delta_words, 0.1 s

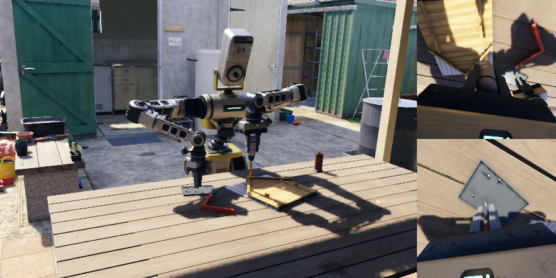R -30 626 1598, 0 100 0, 47 0 88, 12. L 196 453 1580, 0 100 0, -91 0 -41, 32. Base. Camera 666, 1 25 97, 100 -3 0

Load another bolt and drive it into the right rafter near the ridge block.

R right 1 down 1 tipaway 0 L up 1 close 10 B500500500
